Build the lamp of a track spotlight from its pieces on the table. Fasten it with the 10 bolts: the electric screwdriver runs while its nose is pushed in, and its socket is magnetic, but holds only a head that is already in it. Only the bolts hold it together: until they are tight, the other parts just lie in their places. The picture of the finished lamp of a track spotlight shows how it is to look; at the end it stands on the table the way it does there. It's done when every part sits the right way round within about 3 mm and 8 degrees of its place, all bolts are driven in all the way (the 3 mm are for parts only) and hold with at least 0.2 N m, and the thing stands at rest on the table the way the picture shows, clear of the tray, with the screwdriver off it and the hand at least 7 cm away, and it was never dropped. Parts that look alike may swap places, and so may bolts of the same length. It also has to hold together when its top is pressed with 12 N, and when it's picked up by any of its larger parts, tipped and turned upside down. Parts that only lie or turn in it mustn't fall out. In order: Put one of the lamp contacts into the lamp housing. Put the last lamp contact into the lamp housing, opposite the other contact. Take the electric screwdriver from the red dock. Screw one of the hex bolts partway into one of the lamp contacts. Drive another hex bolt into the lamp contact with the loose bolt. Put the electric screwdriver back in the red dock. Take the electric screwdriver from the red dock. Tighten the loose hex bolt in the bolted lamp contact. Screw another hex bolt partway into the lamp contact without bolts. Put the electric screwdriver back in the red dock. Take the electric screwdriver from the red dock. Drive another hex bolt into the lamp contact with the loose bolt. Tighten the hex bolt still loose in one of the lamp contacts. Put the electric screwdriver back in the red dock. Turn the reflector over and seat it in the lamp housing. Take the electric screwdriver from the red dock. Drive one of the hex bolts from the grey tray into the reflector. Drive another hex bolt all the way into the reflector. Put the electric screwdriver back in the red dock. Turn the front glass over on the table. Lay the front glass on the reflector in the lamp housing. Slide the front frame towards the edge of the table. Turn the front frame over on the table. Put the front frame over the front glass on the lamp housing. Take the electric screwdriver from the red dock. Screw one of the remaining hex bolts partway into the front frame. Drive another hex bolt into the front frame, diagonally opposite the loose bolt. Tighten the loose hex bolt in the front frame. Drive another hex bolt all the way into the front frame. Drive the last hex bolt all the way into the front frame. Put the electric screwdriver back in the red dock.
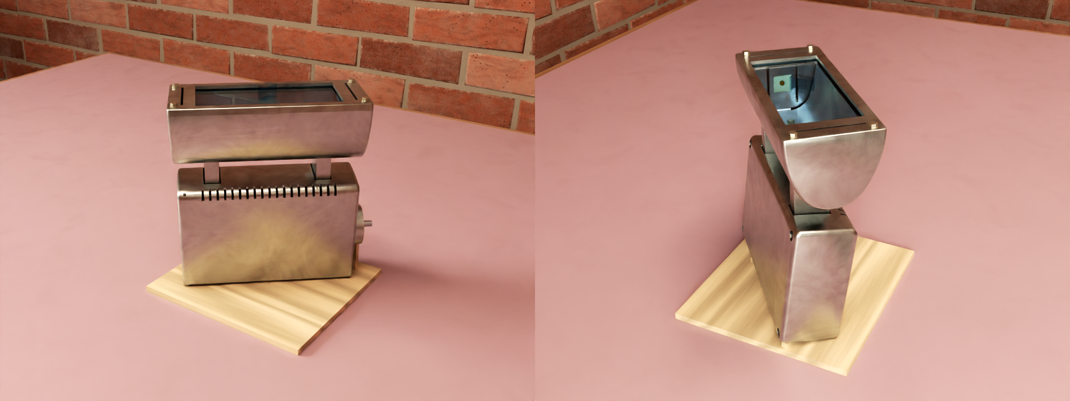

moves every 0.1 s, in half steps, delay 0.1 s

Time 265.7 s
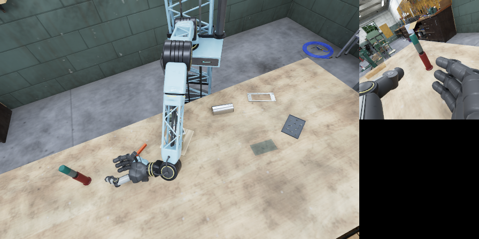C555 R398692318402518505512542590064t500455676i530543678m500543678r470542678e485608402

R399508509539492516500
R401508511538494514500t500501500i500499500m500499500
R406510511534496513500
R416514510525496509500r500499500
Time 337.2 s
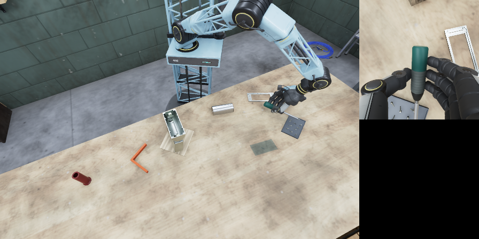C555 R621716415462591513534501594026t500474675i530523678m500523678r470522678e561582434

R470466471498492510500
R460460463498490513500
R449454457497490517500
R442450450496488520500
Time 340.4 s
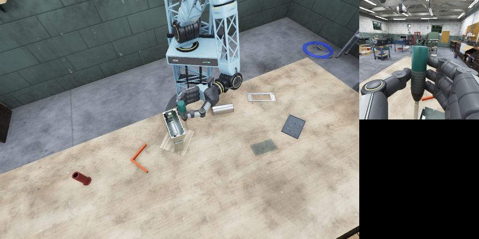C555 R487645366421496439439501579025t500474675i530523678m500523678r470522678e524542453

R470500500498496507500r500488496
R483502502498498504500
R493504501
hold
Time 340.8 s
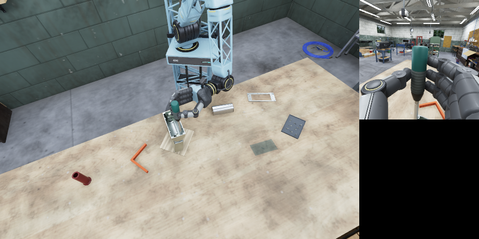C555 R483646366422493437437499578025t500474675i530523678m500523678r470522678e523543451

hold
hold
hold
hold
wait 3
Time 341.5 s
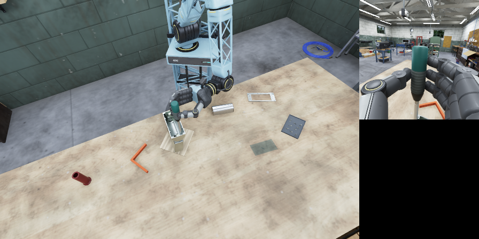C555 R483646366422493438438500578025t500474675i530523678m500523678r470522678e523543451

hold
hold
hold
hold
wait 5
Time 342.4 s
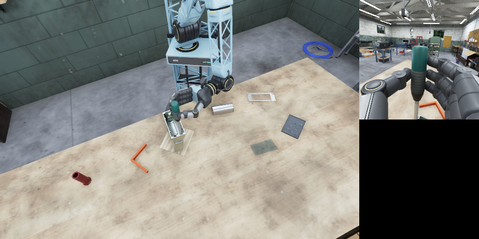C555 R483646366422493438438500578025t500474675i530523678m500523678r470522678e523543451

hold
hold
hold
Rm500487496
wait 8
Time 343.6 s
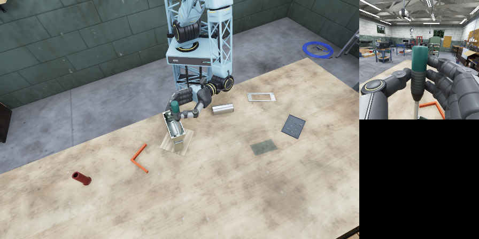C555 R483646366422493438438500578025t500474675i530523678m500523678r470522678e523543451

hold
hold
hold
hold
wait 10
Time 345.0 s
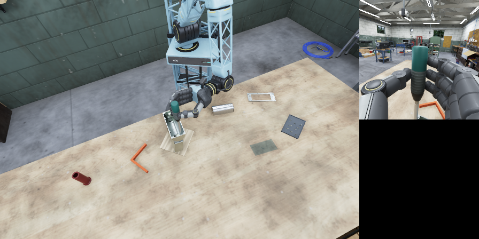C555 R483646366422493438438500578025t500474675i530523678m500523678r470522678e523543451

hold
hold
hold
hold
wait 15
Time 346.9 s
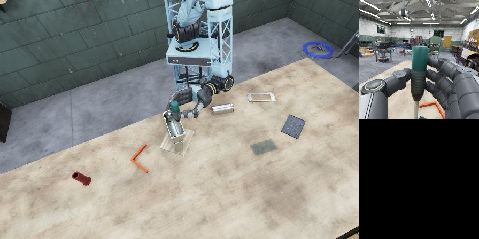C555 R483646366422493438438500578025t500474675i530523678m500523678r470522678e523543451

hold
hold
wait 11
R500502500
R500506500
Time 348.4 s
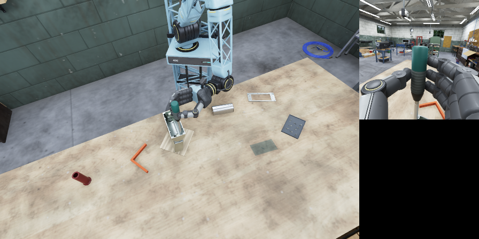C555 R483646366422493438438500578025t500474675i530523678m500523678r470522678e523543451

R500510500501500501500e498508486
R500520500
R499528501
R499534501499500501500
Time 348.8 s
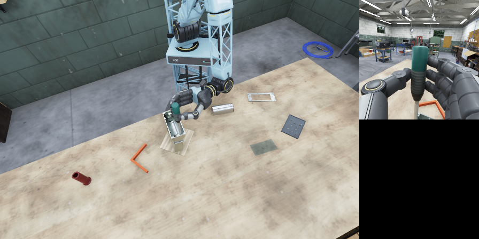C555 R483650366422493438437499578025t500474675i530523678m500523678r470522678e524546447

R499532501
R497528500
R497518500
R499510501
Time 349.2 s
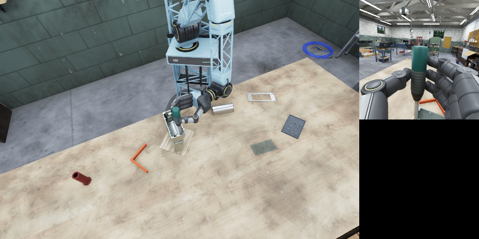C555 R483656366422492438437499578025t500474675i530523678m500523678r470522678e526551442

R499504501
hold
hold
hold
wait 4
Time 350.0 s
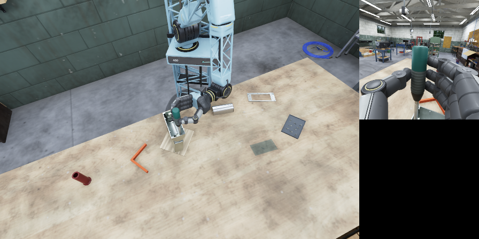C555 R483657366422492438437499578025t500474675i530523677m500523678r470522678e526552441

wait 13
Ri500487495
hold
hold
hold
hold
hold
hold
hold
hold
hold
hold
hold
hold
Ri500488496
R500500500
R500502500
hold
R500502500
hold
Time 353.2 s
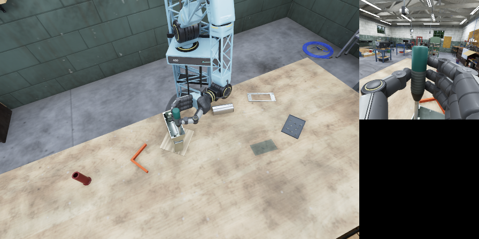C555 R483657366422492438437499578025t500474675i530523677m500523678r470522678e526552441

R500502500
R499502501
R499504501
R500504500
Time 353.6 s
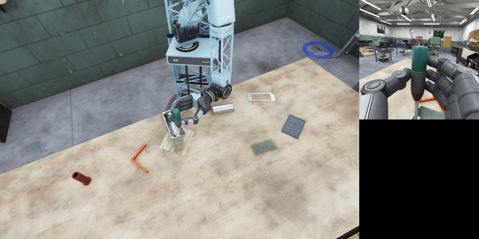C555 R483658366422492438437499578025t500474675i530523677m500523678r470522678e526553440

R500504500
R500504500
hold
R500500500
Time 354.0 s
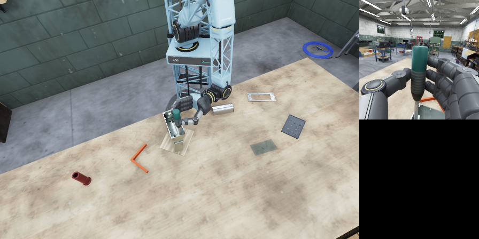C555 R483659366422492438438499578025t500474675i530523677m500523678r470522678e527553440

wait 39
R500502500
R500504500
R500506500
R500506500
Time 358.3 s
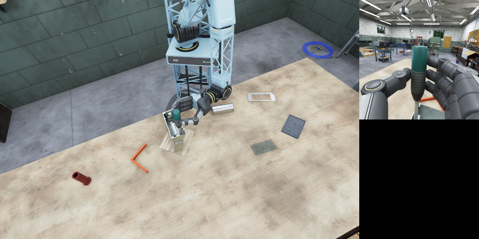C555 R483660366422492438438499578025t500474675i530523677m500523678r470522678e527554439

R500506500
R500506500
hold
hold
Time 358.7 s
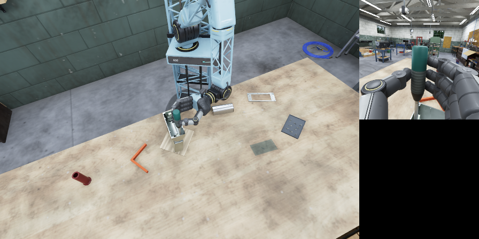C555 R483660366422492438438499578025t500474675i530523677m500523678r470522678e527554439

hold
Rt500524490
hold
R499506501
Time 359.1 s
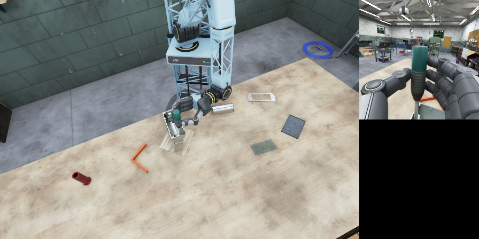C555 R483660366422492438438499578025t500474675i530523677m500523678r470522678e527554439

hold
R500504500
hold
R500506500t500523491
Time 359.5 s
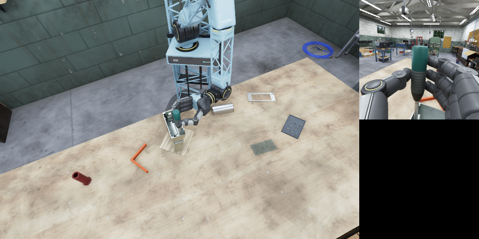C555 R483660366422492438437499578025t500474675i530523678m500523678r470522678e527554439

hold
R500504500
R500504500
hold
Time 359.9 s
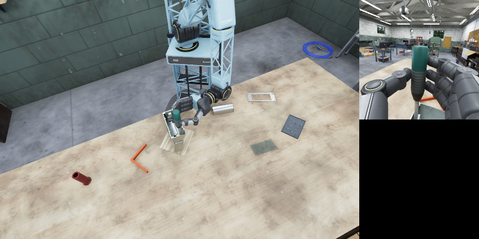C555 R483660366422492438438499578025t500474675i530523678m500523678r470522678e527554439

hold
R500506500
hold
hold
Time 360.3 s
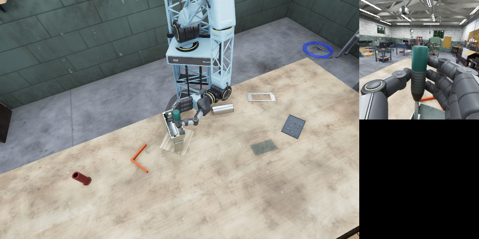C555 R483660366422492438438499578025t500474675i530523678m500523678r470522678e527555439

hold
hold
hold
Re594510536
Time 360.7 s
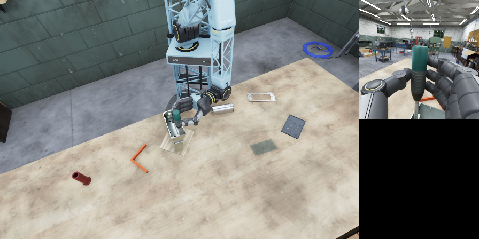C555 R483660366422492438438499578025t500474675i530523678m500523678r470522678e527555439

hold
hold
Rm500487496
hold
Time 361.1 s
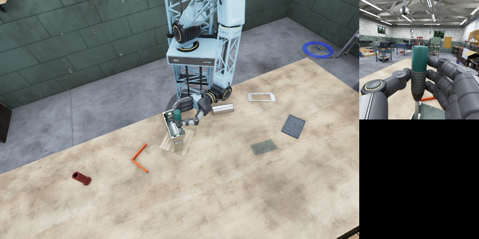C555 R483661366422492438437499578025t500474675i530523678m500523678r470522678e539556443

hold
hold
hold
hold
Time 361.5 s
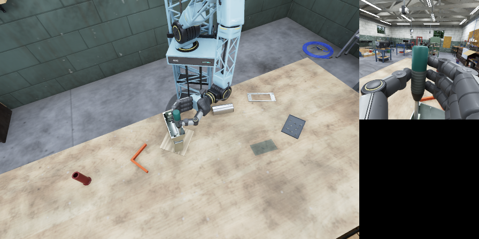C555 R483661366422492438438499578025t500474675i530523678m500523678r470522678e539556443

hold
hold
hold
hold
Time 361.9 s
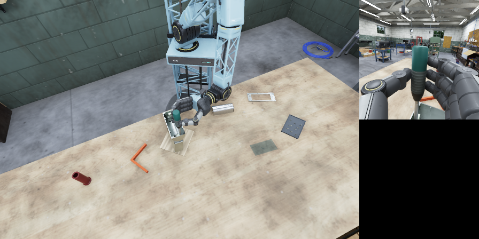C555 R483661366422492438438499578025t500474675i530523678m500523678r470522678e539556443

hold
hold
hold
hold
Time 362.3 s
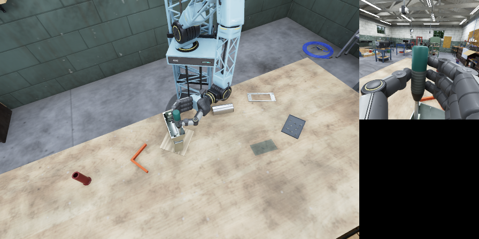C555 R483661366422492438438499578025t500474675i530523678m500523678r470522678e539556443

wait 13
R500502500
R500500500
R500498500
R500494500
R501488501
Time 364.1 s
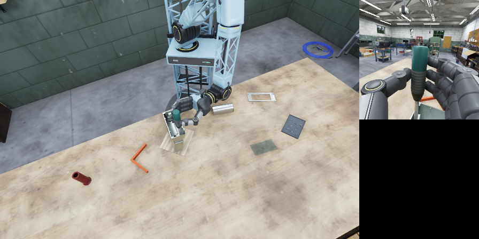C555 R483660366422492438438499578025t500474675i530523678m500523678r470522678e539555444

R501478501
R501468501
R501460501
R503452500
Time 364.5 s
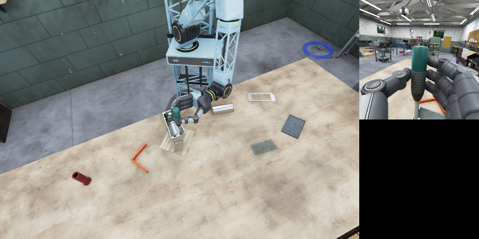C555 R483654366422492438438499578025t500474675i530523678m500523678r470522678e537550448

R506444500501500499500
R513442496503500497500
R523438492503500494500
R537440487504500493500
